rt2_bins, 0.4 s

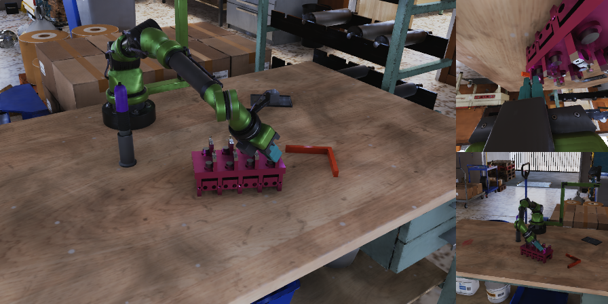R 573 135 111, -6 67 -74, -98 -17 -8, 6. Camera 1270 -463 631, -72 49 -49, 55 84 2

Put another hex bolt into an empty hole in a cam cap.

0 128 128 128 128 128 128 198
